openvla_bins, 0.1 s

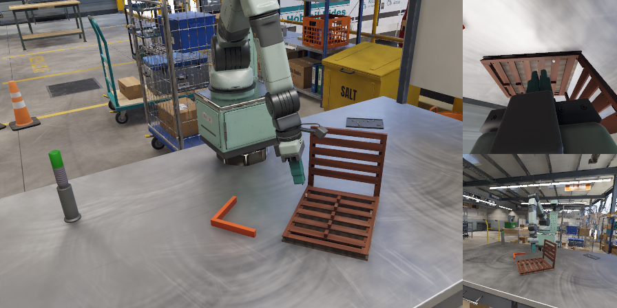R 188 67 1097, 25 91 34, 29 -41 87, 6. Camera 656, -6 -89 -44

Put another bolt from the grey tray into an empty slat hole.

127 137 132 130 135 129 12
